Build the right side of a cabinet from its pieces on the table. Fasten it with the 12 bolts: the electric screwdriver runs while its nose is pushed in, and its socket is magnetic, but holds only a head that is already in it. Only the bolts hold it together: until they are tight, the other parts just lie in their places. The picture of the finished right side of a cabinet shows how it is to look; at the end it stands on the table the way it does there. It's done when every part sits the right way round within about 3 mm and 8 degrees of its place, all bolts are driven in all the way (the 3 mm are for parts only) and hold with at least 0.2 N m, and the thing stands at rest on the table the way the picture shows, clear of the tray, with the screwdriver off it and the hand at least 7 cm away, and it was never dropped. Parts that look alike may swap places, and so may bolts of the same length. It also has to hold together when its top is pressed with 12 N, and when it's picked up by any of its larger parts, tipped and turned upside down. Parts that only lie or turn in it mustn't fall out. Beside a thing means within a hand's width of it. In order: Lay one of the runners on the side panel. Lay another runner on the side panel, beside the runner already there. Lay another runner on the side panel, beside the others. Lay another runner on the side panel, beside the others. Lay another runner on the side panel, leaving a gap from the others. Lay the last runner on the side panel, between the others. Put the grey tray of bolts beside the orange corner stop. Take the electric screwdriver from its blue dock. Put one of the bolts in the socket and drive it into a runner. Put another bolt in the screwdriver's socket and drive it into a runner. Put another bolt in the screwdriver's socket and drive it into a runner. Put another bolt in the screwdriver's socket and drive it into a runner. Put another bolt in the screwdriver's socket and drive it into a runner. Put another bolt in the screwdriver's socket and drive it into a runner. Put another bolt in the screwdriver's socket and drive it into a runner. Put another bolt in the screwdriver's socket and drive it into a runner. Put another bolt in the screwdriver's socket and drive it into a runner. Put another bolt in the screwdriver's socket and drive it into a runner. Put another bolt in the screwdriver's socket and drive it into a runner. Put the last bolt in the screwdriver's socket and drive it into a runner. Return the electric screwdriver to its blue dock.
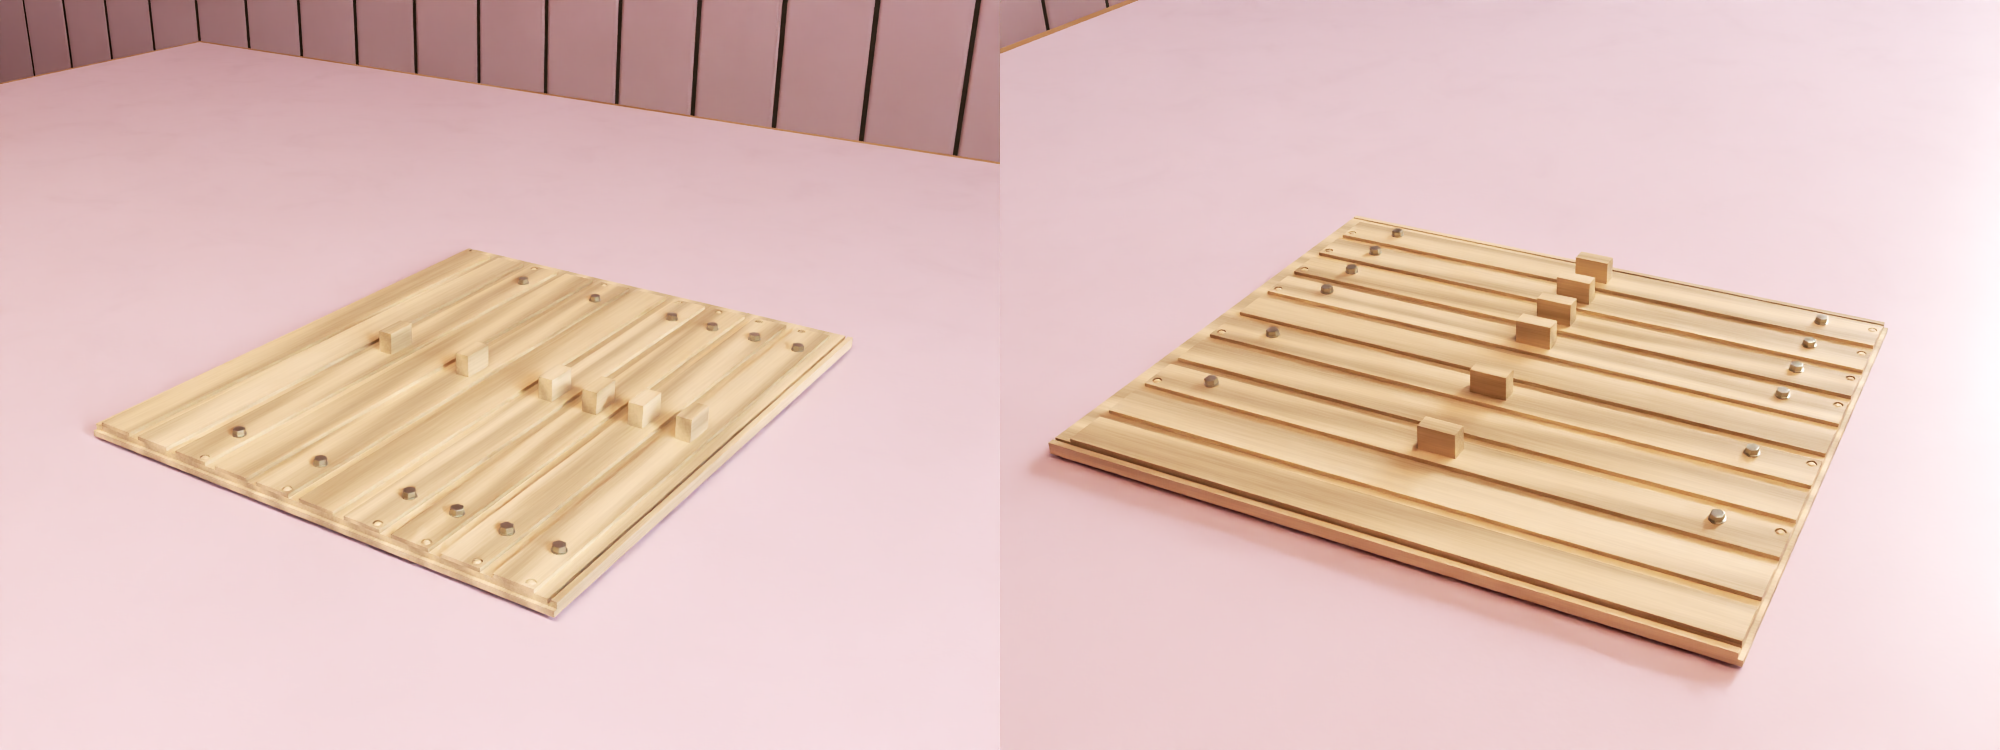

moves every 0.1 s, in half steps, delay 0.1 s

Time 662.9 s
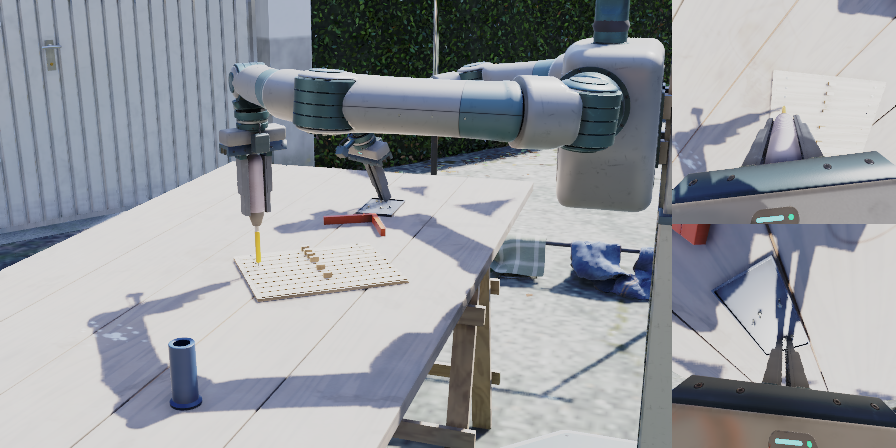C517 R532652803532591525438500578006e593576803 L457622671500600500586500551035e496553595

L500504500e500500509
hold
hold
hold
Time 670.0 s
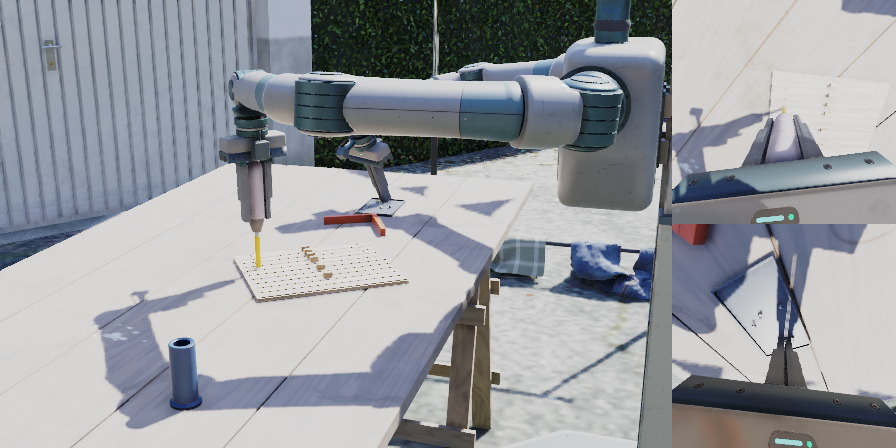C517 R533653803532591526438500578002e593576803 L457626672500600501586499551035e496555596

hold
L501508498
hold
R500496500
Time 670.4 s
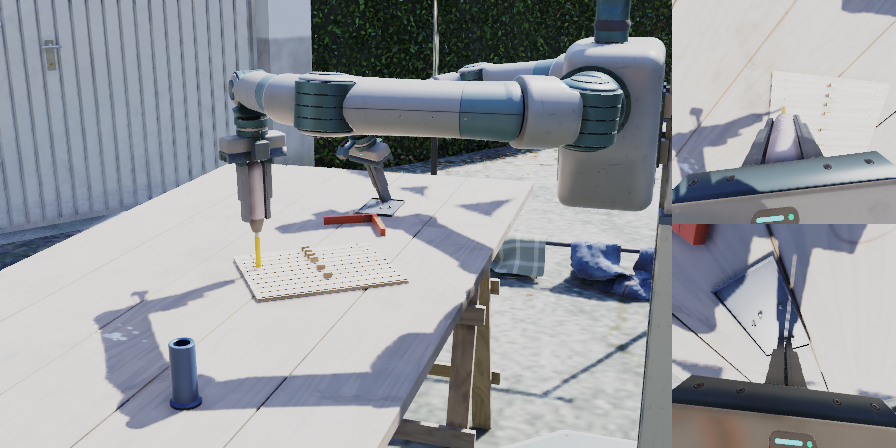C517 R533653803532591526438500578002e593576803 L457626672500600501586499551035e496555596

R500492500
R501488498
R501484498
R504482497
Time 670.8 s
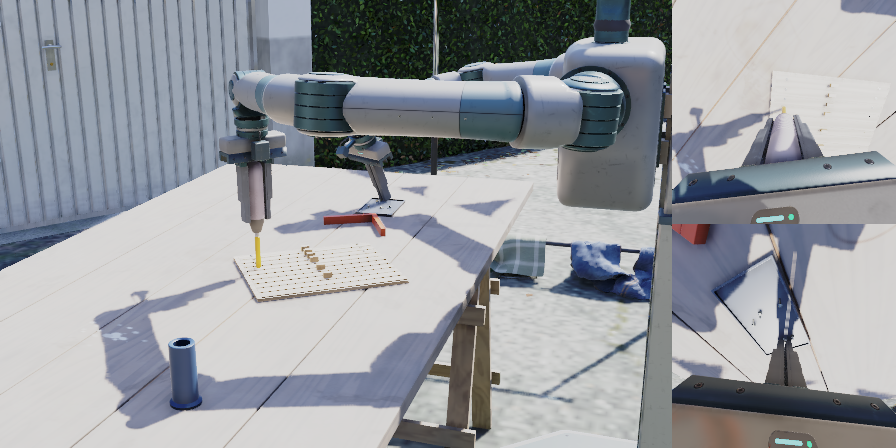C517 R533652803532591526437499578002e593575803 L457626672500600500586500551035e496555596

R504482497
R504486497
R501490498
hold
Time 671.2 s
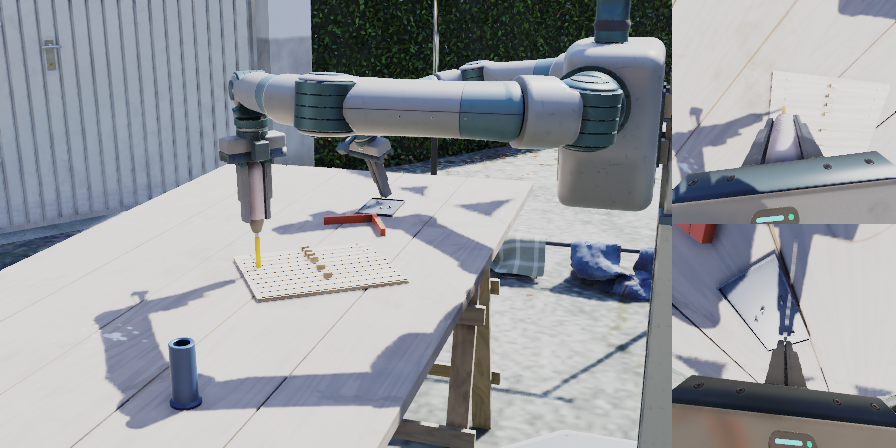C517 R533649803532591526437499578002e594574804 L457626672500600501586499552035e496555596

hold
hold
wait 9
R501494498
R501486498 L499502497
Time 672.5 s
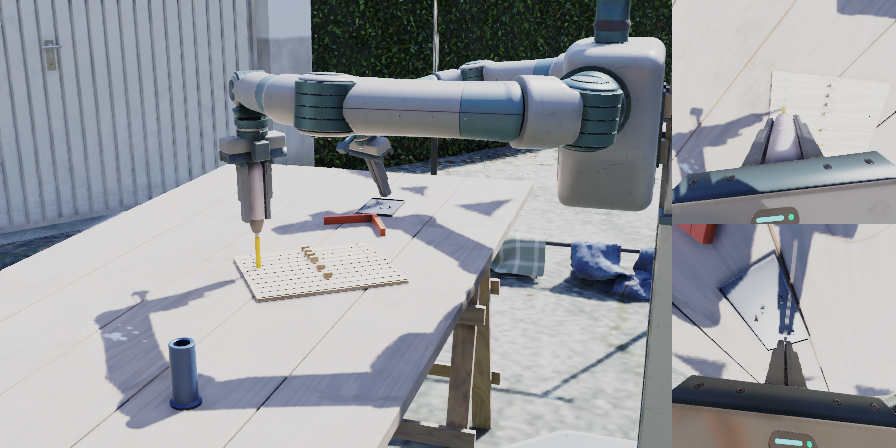C517 R533649803532591526438500578002e594574804 L457626672500600501586500551035e496555596

R502478492494498499500 L503500499498500504500
R504472479484494496500 L508498502496500509500
R507472459468484493500 L515500505491500518500
R511478434450474489500e494482499 L523500512485500526500
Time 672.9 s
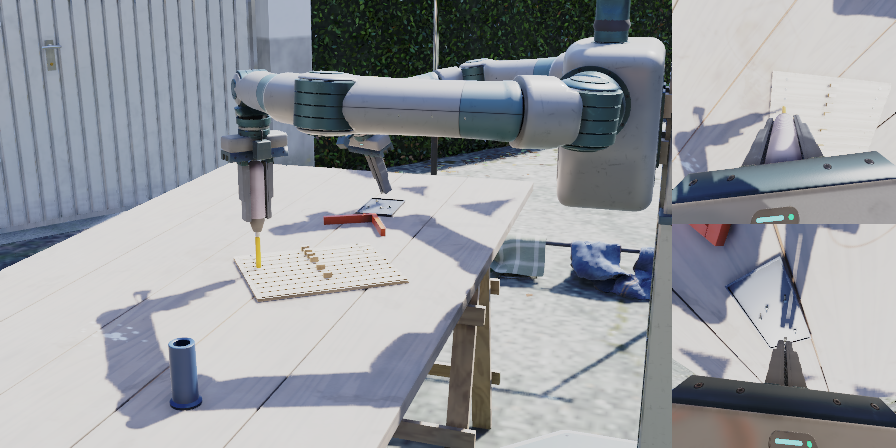C517 R533646801532592522436504577002e594573804 L458626672498600499586502551035e496554596

R515484411434464489500 L530502515481500533500
R514490395421458492500e496502498 L536506518477500538500
R516492387412456497500 L536508518476500539500
R513492384409456504500 L536510518477500538500
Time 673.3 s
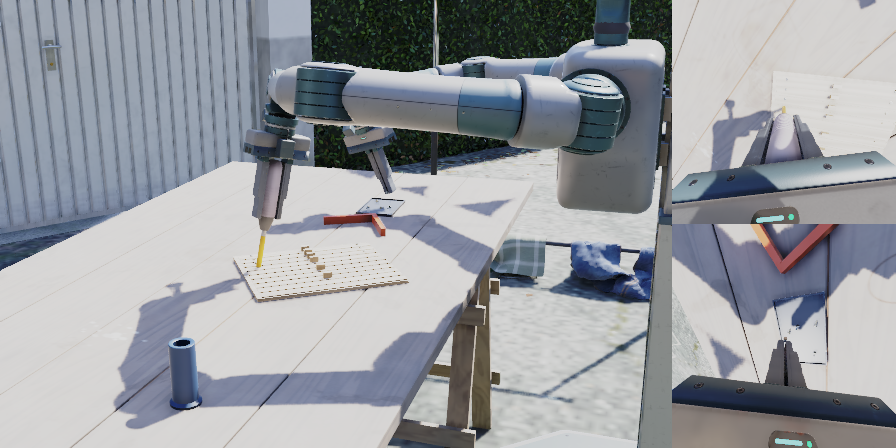C517 R535644787536593494423534554002e595572805 L463626675479597487583525549035e496551600

R512492385408456510500 L530508515480500532500
R512490385409458517500 L523504512485500522500
R515488385410462524500 L520492510492500512500
R515486385409466531500 L522478509
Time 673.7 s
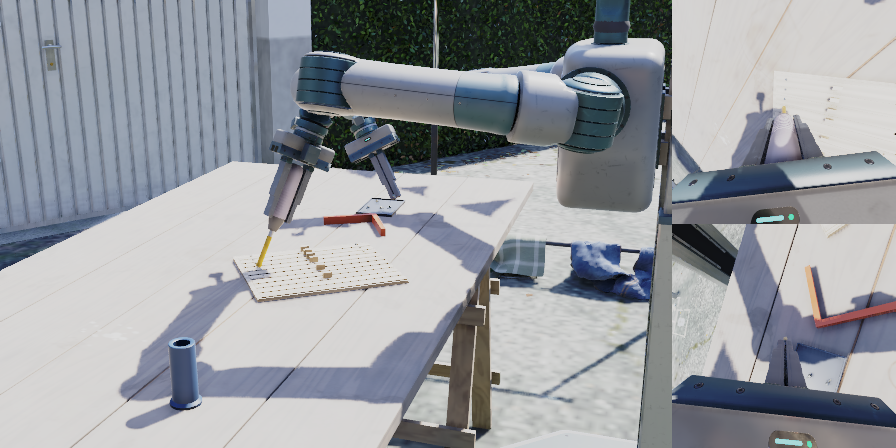C517 R537643768538582456412546510002e596579804 L467628678462589476577545545035e497548611

R516484387411472536500e528572494 L536466518500500500500
R517484390412476541500 L556460530503500495500
R518484393421482541500 L576460545507500490500
R518486397435488537500 L595462556510500485500
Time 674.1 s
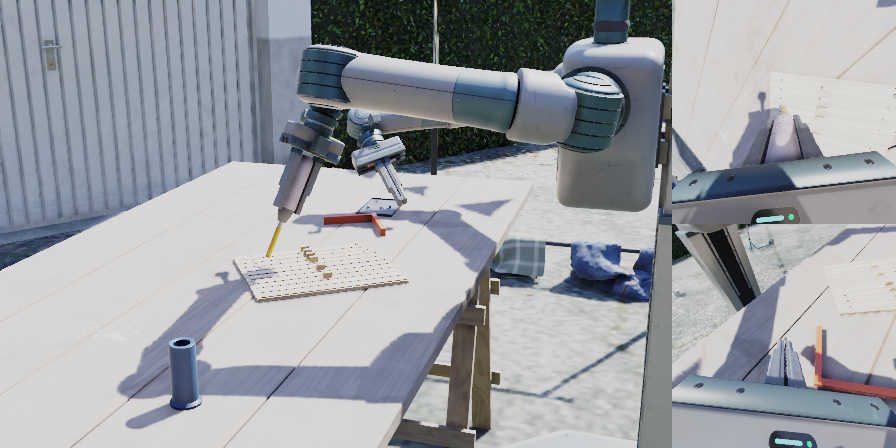C517 R540640749534558426406523475002e601590804 L474623682462589476577545545035e498546614

R519488404454492526500 L605464563511500483500e513484546
R520490419472496515500 L608464569511500483500
R519494436 L610464570511500483500
R514496453 L611464569512500481500
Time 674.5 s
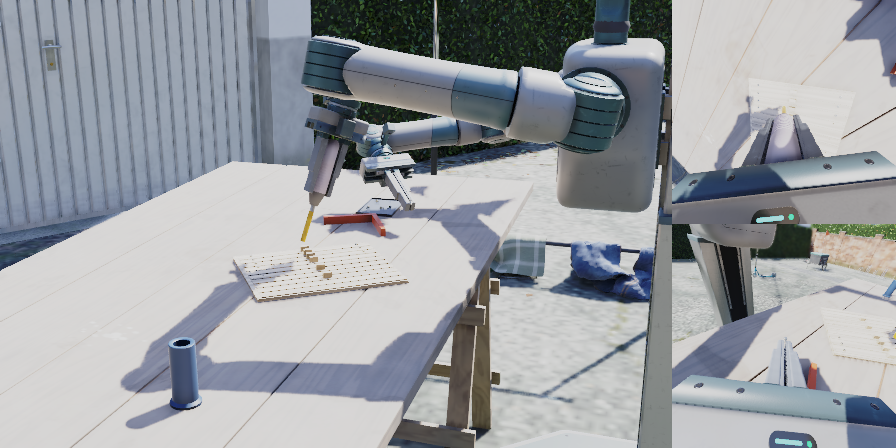C517 R543639734530542414406501467002e606601803 L491617693471594482581535547035e499542621

R509498469 L612462567512500481500
R507500481 L614462568512500481500
R504498488 L614462568511500483500
R503498495 L616460569512500481500
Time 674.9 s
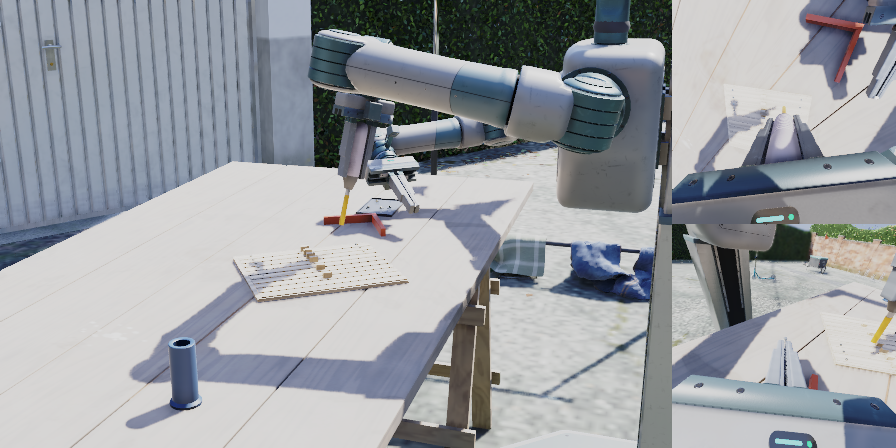C517 R545639729530541414406500467002e608602803 L509612706481597488584523549035e502541630

L614460568512500481500
L613462565512500481500
L612464562511500483500
L610464561511500483500
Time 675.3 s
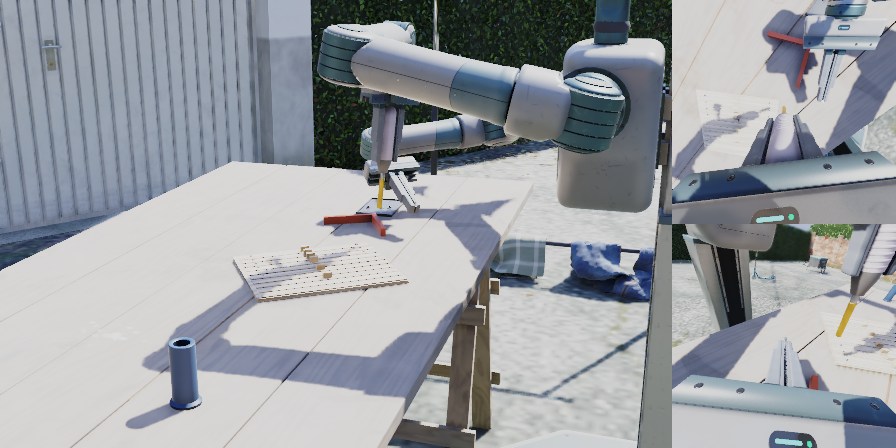C517 R545639729530541414406500467002e608602803 L528606718491599494586511550035e506540640

L598470555512500486500
L574480544508500488500
L547494526506500492500
L523504512
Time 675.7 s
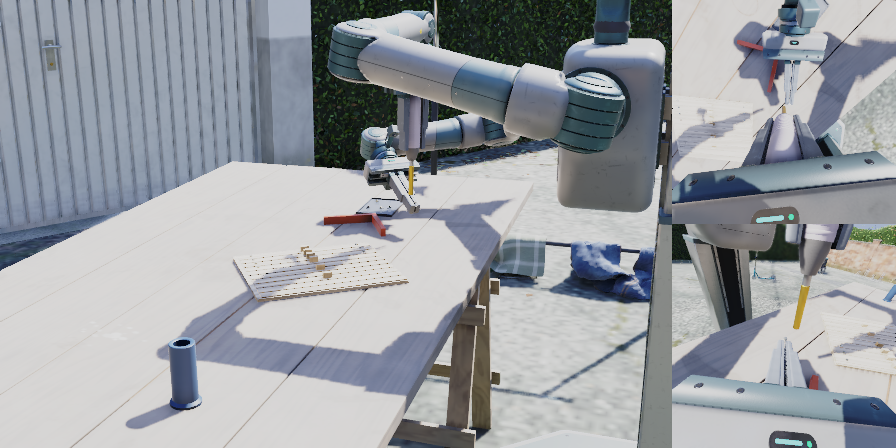C517 R545639729530541414406500467002e608602802 L544602727499600499586501551035e511539649

L510508503
L503506499
L502502496
hold
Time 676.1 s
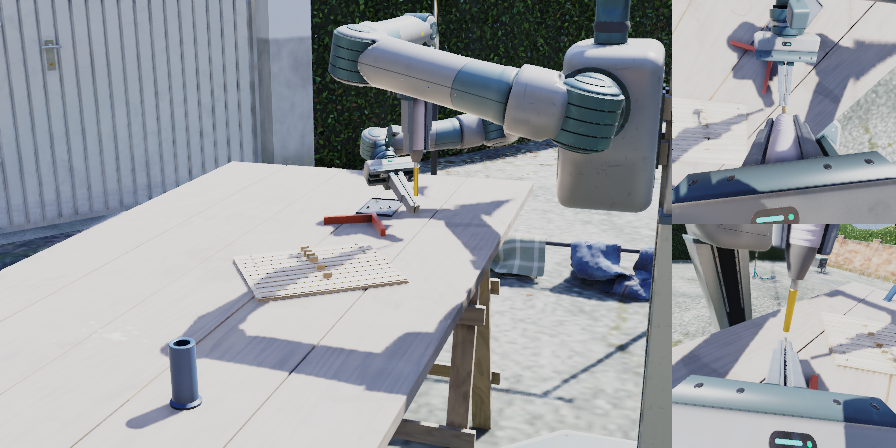C517 R545639729530541414406500467002e608602802 L545603728500600501586500551035e511540651

hold
hold
hold
L501496498
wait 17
L502500496
R500498500 L502506496
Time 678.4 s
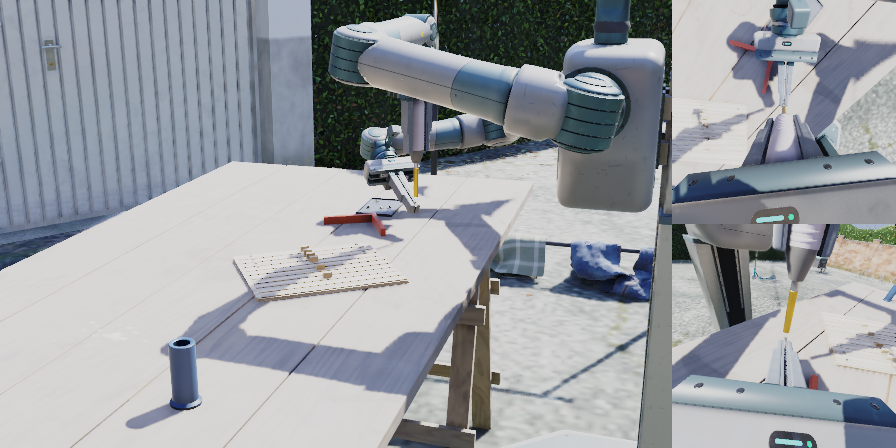C517 R545639729530541414406500467002e608602802 L545604728500600501586500551035e511541651

L502512496
R499498502 L499514497
L499512497
L501508498
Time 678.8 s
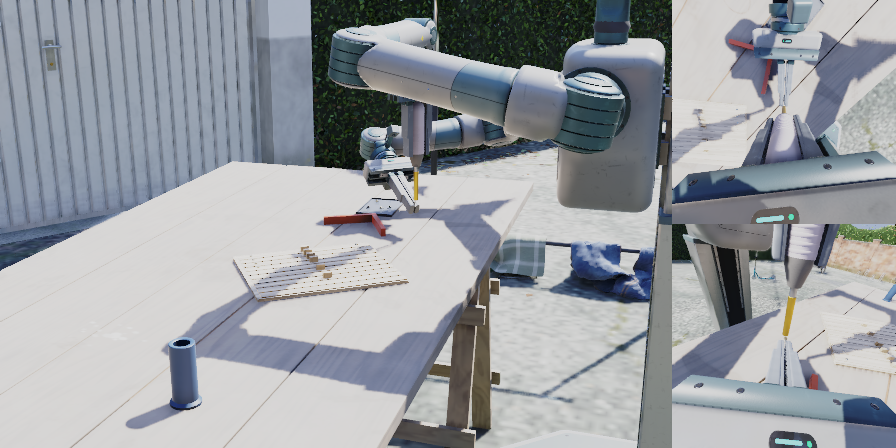C517 R545639730530541414406500467002e608602802 L545606728500600500586500551035e511542651

L501504498
L502502496
L502502496
R503494495
hold
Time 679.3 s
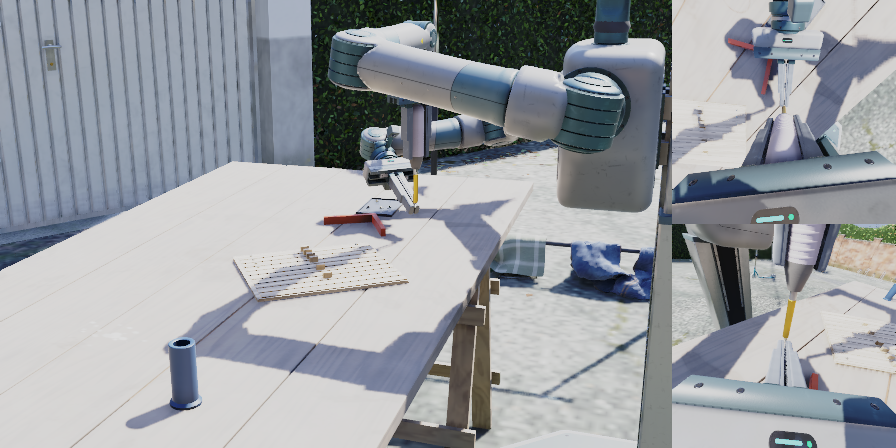C517 R545639730530541414406500467002e608602802 L545607728500600501586500551035e510543651

R504494493
R504494493
hold
R502494496502500501500
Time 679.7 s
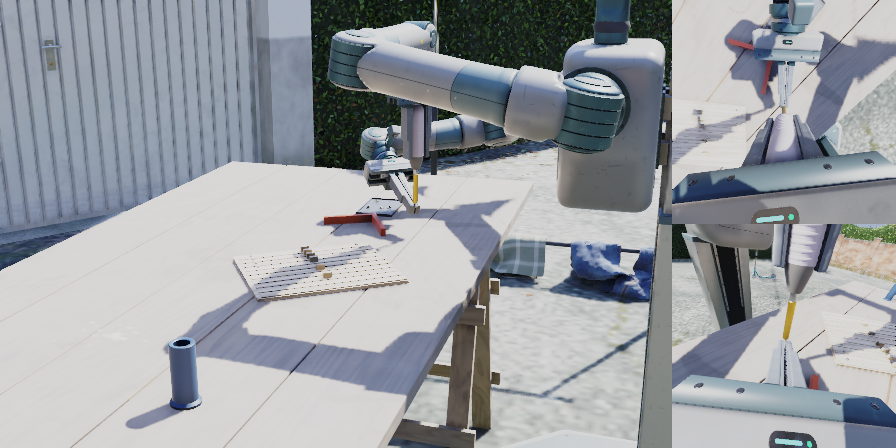C517 R545639729530541414406500467002e608602803 L545607728500600501586500551035e510543650

R501494498509500504500
R499494502515500505500
R499494502521500508500
R498494504521500508500
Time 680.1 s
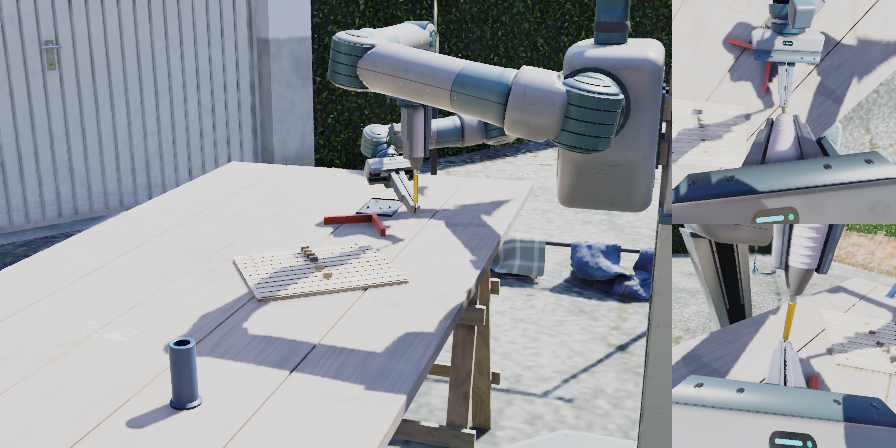C517 R545639729529546416406500467002e608601803 L545607728500600500586500551035e510543651

R500494504521500508500
R500496504515500505500
R501496503512500504500
R499494502
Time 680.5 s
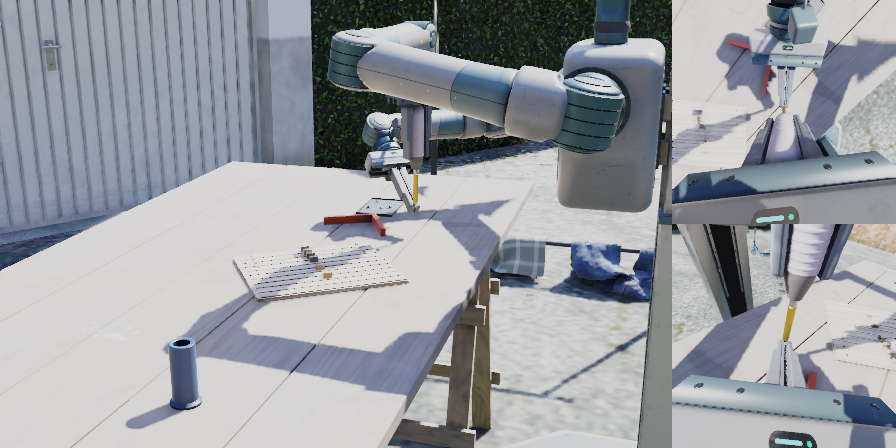C517 R545639730527557422406500467002e608597805 L545607728500600501586499551035e510543650

R500494500
hold
hold
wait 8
L502500496498480499500
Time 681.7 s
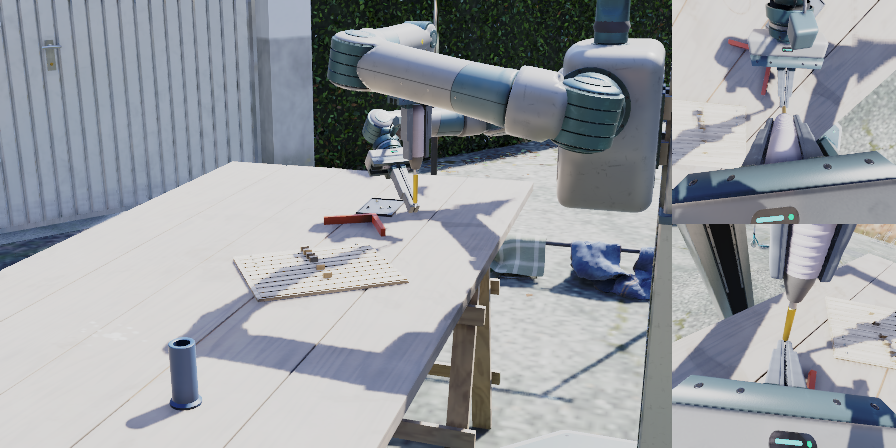C517 R544639730526559424406500467002e608596805 L545607728500600501586499551035e510543650

L504498496498444499500
R501496498 L504498496498412499500
L503496495498394499500
L502498496498428499500
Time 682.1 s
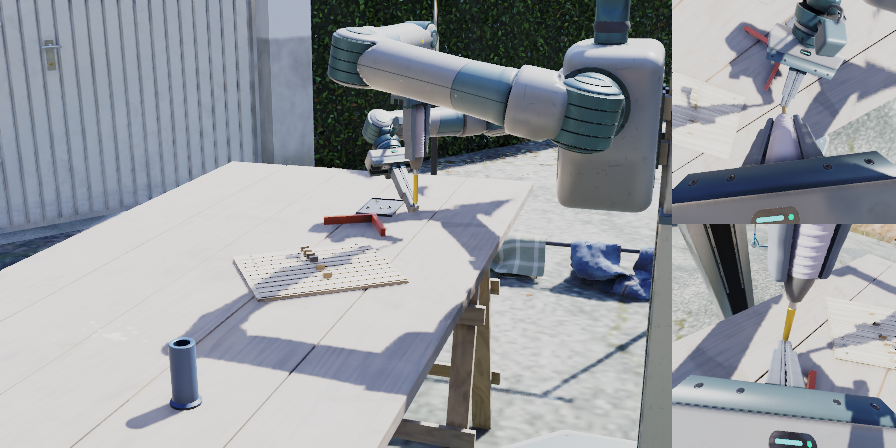C517 R544639730527559424406500467001e608596805 L545607728499600501565500576035e511542650

L500496496498498499500
L500496496498564499500
L501498498500600500500
L501498498500610500500
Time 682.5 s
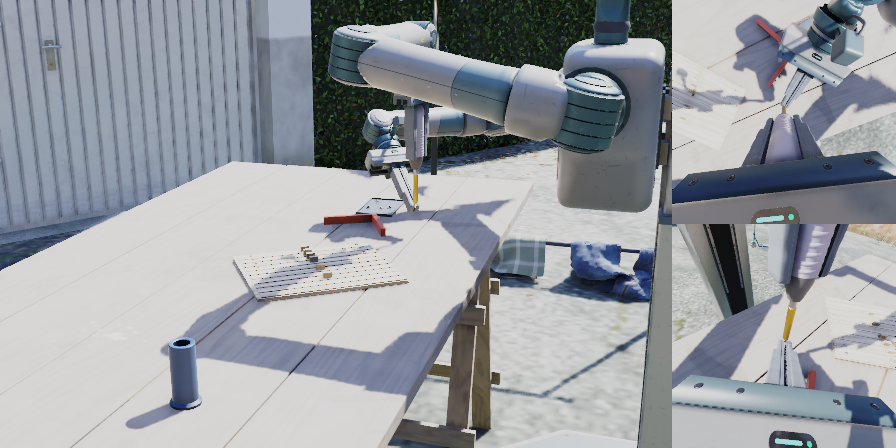C517 R544639730526559424406500467002e608596805 L545607728500600500565500576035e511541650

L502498496500612500500
L502496496500612500500
L500496496500612500500
L500496496500582500500
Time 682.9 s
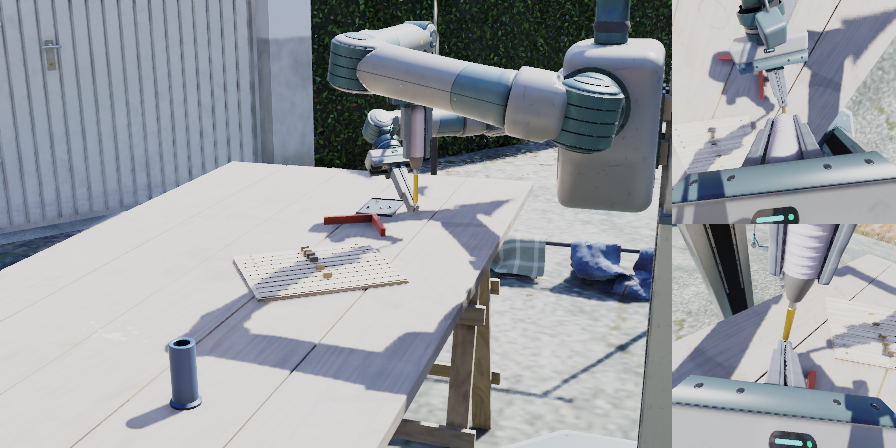C517 R544639730527559424406500467002e608596805 L545607728500600501598500521035e510544651

L501496498500530500500
L501496498500490500500
L501494498500480500500
hold
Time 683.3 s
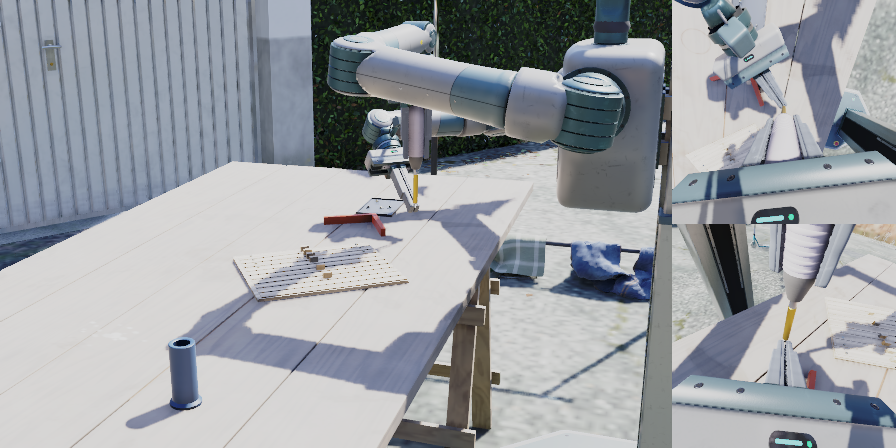C517 R544639730527559424406500467002e608596805 L545607728500600501600500501035e510545651

hold
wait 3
L504496497
hold
hold
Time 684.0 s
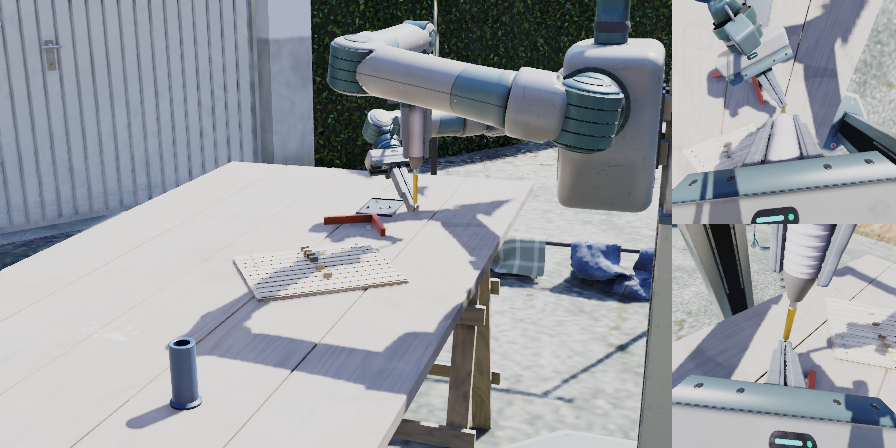C517 R544639730527559424406500467002e608596805 L545607728500600501600500504035e510545651

hold
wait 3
L501496498500516500500
R501498498504500502500 L501498498500554500500
R501498498505500503500 L501498498500562500500
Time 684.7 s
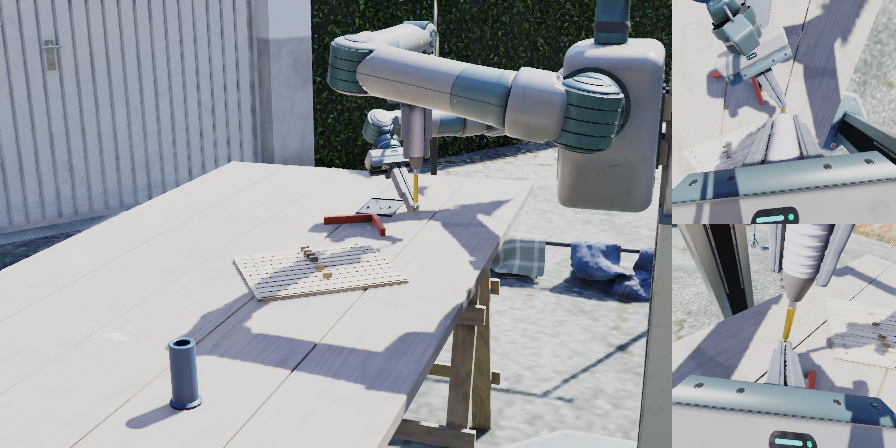C517 R544639730527559424406500467002e608596805 L545607728500600501600500502035e510545651

L502498496500510500500
L502498496500438500500
L502496496500388500500
L502496496500368500500
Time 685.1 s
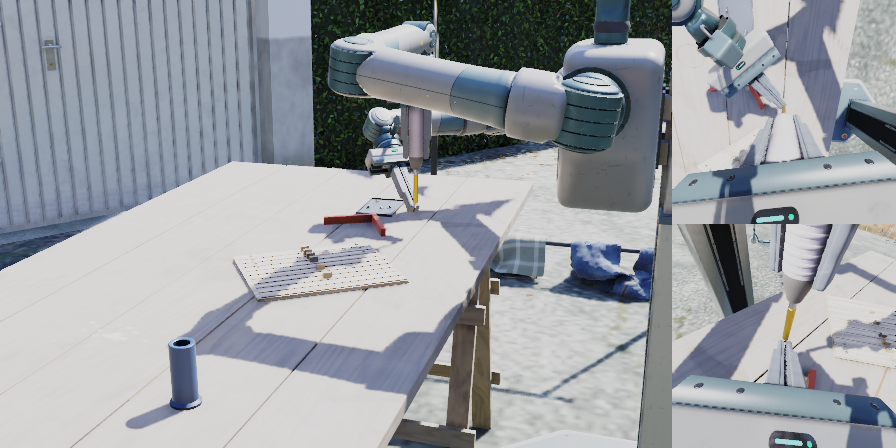C517 R544639730526561425406500467002e608596805 L545608728500600500600500492035e510546651

L502496496500364500500
L502498496500364500500
L502498496500364500500
L502496496500396500500
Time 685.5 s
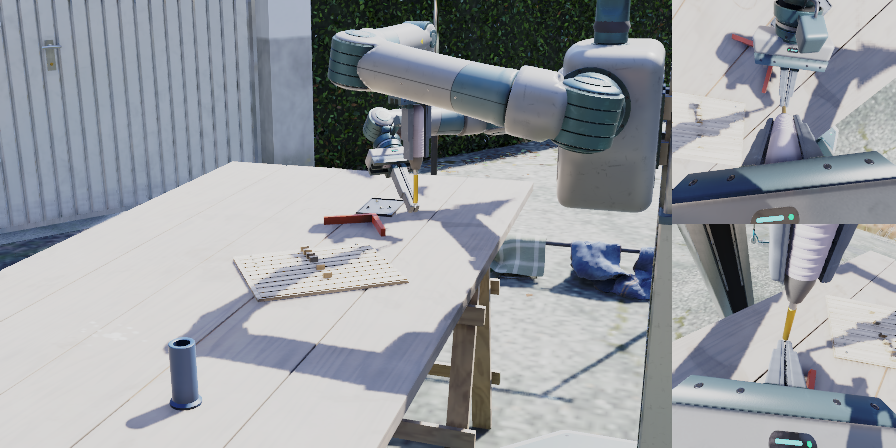C517 R544639730526561425406500467002e608596805 L545608728500600501577500564035e510542650

L502496496500478500500
L502498496500562500500
L502498496500616500500
L502498496500632500500
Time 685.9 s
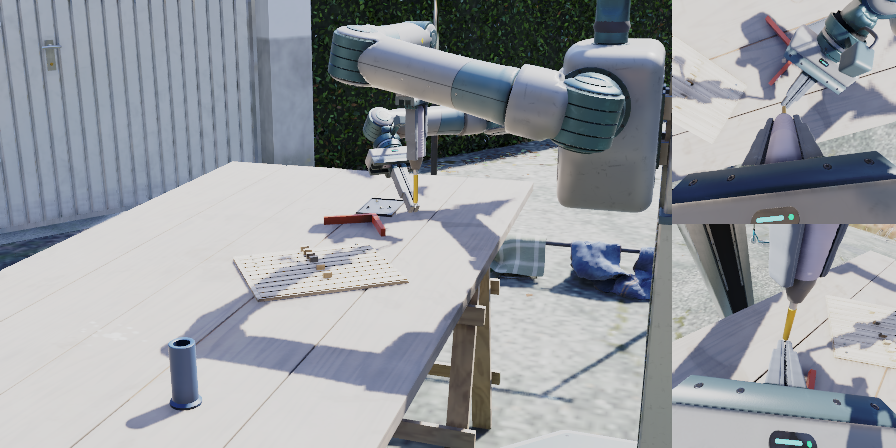C517 R544639730526561425406500467002e608596805 L545607728500600501556499583035e511541650

L502496496500636500500
L501494498500620500500
L501494498500580500500
hold
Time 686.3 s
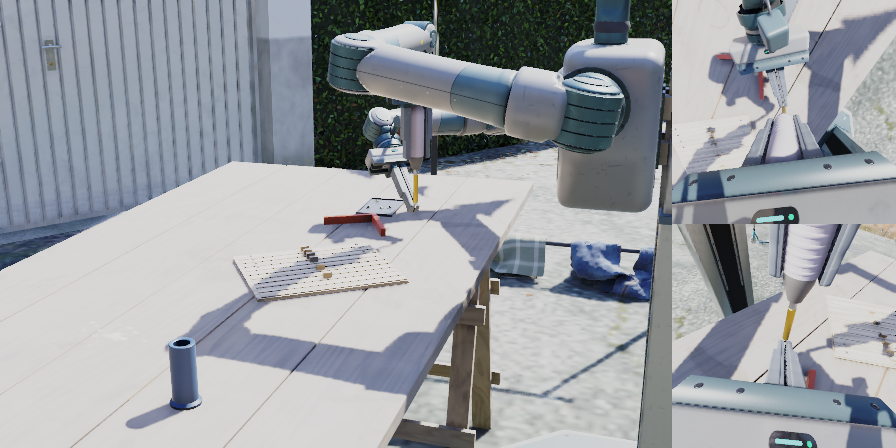C517 R544639730526561425406500467002e608596805 L545607728500600501598500521035e510545651

hold
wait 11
L502494496
L502492496
L502488496
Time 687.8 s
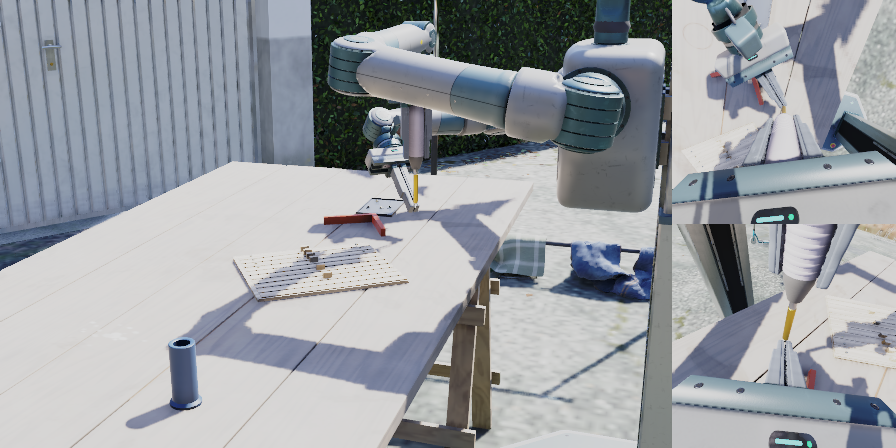C517 R544639730526561425406500467002e608596805 L545607728500600500600500504035e510545651

R502496496498500499500 L502484496
R502496496495500497500 L502480496
R503496495488500496500 L502478496
R503498495483500494500 L499480497
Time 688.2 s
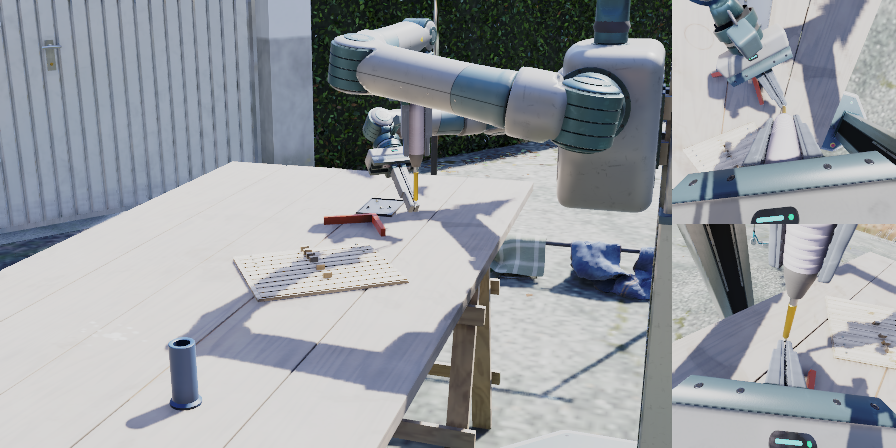C517 R544639730526560424406500467002e608596805 L545606728500600501600500504035e510544651

R503500495478500491500 L499484497
R502500492476500490500
R502500492477500493500
R502500492482500496500
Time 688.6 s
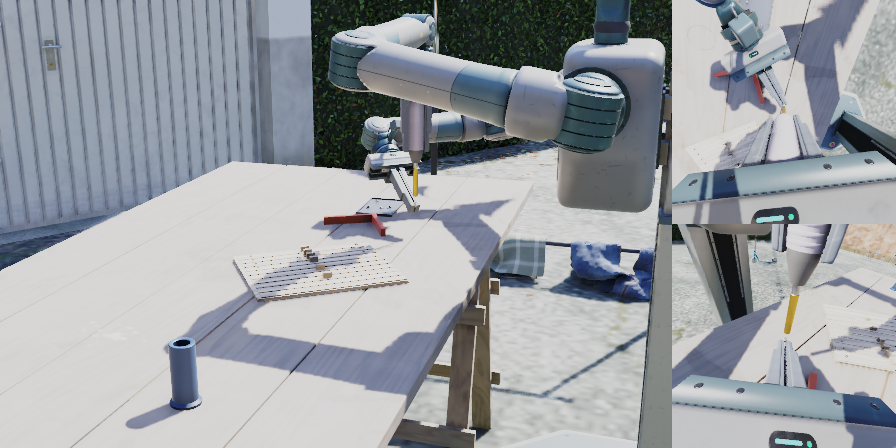C517 R545639729529549418406500467002e608600804 L545603728500600500600499504035e510543651

R501500494488502496500
hold
R501498498496500498500
hold
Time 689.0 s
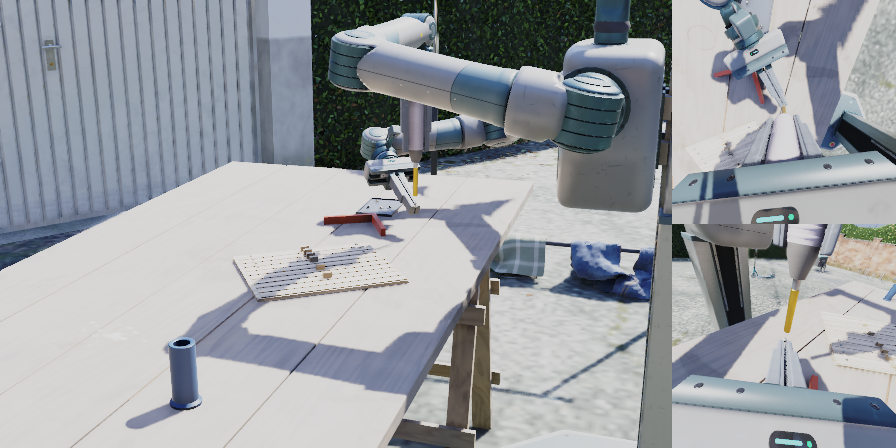C517 R545639729530541414405500468002e608603802 L545603728500600500600500504035e510543651

hold
hold
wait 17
L502502496
R502498501 L502510496
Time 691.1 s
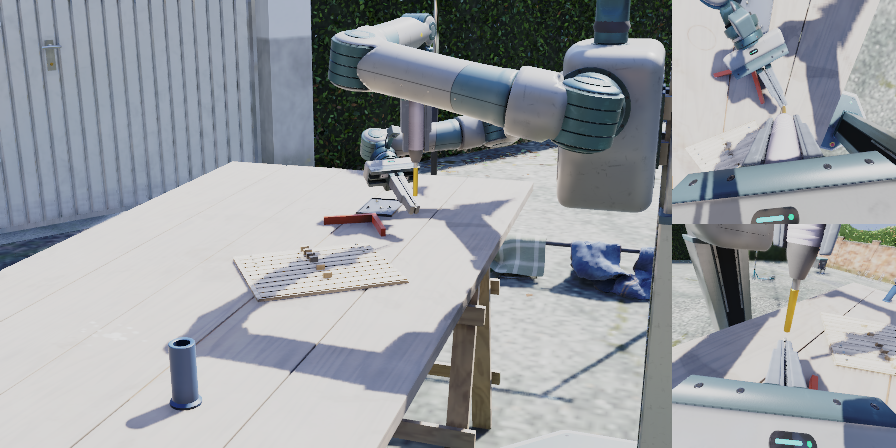C517 R545639729530540414406500467002e608603802 L545603728500600500600500504035e510543651

L502516496
R501498503 L501518498
L501514498
L502510496
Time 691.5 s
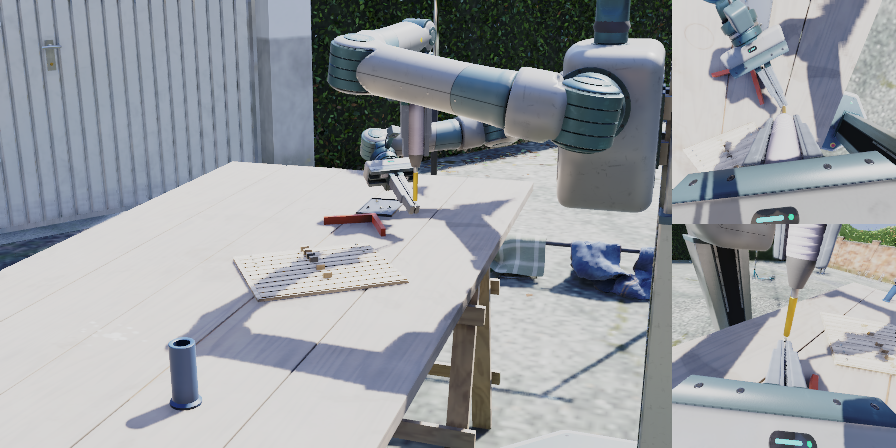C517 R545639729530540414406500467002e608603802 L545607728500600500600500504035e510545651

L502506496
L502504496
R501494498
L501502498
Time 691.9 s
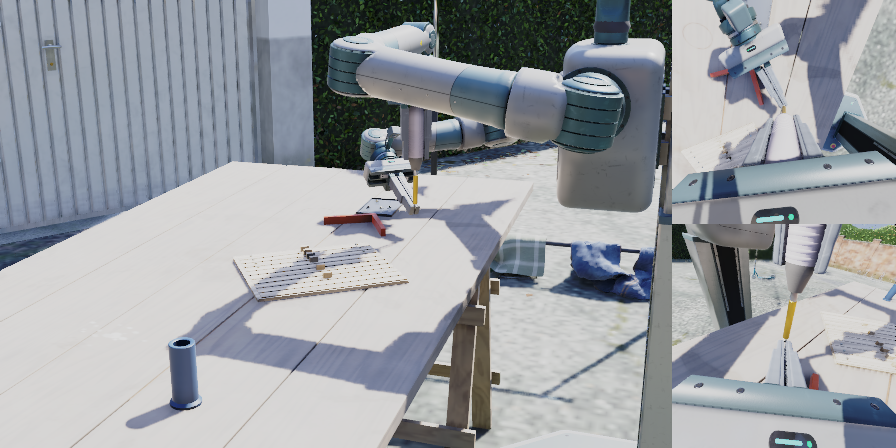C517 R545640729530541414406500467002e608603802 L545608728501600501600499504035e510546650

R502492496
R503492495
R502492492
R503494495
R502494496504500502500
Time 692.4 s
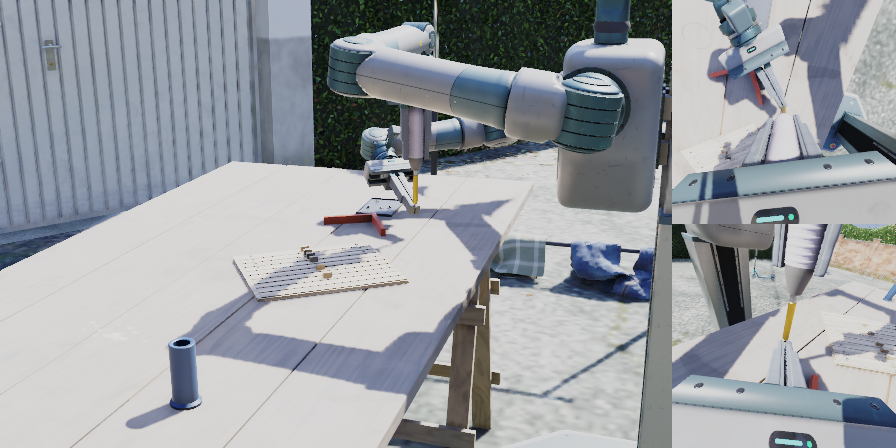C517 R545639729530541414406500467002e608603802 L545608728501600501600499504035e510546651

R502494501513500504500
R501494503521500508500 L500500496
R501494503525500508500 L500498496
R499494502525500508500
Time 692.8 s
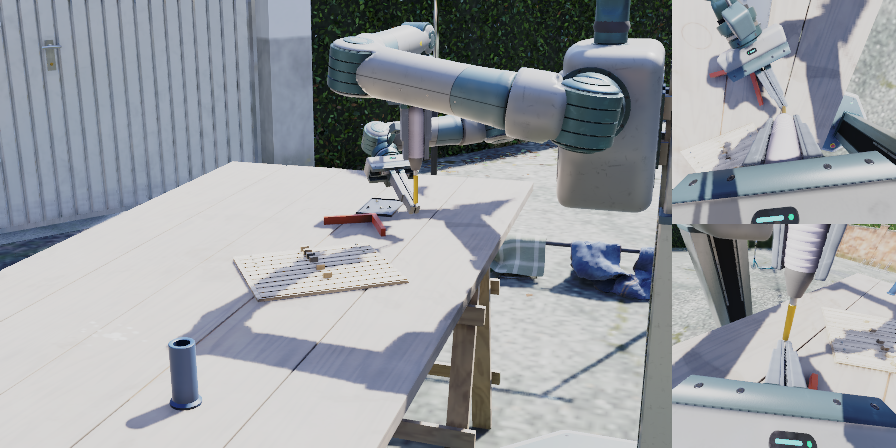C517 R545639729528549418405500467002e608601803 L545608728501600501600499504035e510546651

R498492504523500507500
R498494504517500506500
R501494503512500504500
R502496501505500503500 L502500496
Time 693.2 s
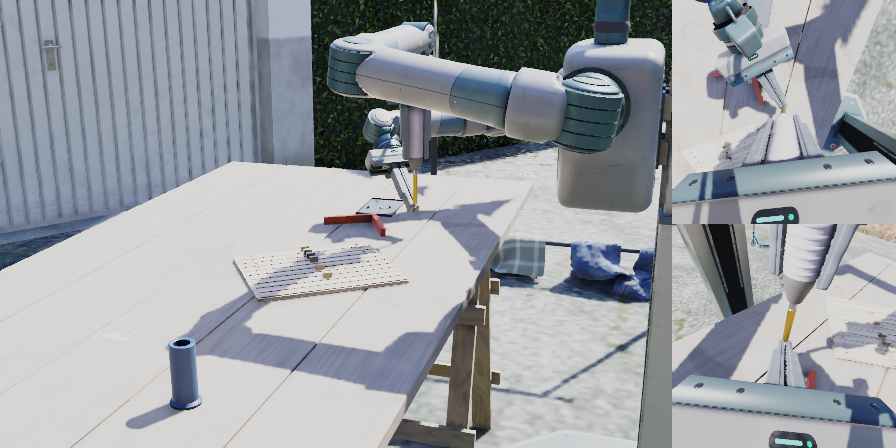C517 R544639730526560425405500467002e608597805 L545608728501600501600499504035e510546650

hold
hold
hold
hold
R501494498
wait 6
L502500496499494502500
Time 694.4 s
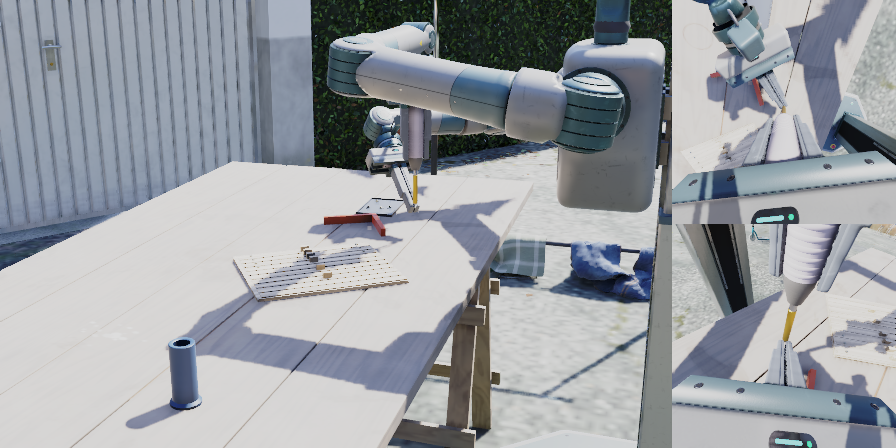C517 R544639730525562426405500468002e608596805 L545608728501600501600499504035e510546650

L502498496499464502500
L502498496497428501500
L502498496498400499500
L504498497498402499500
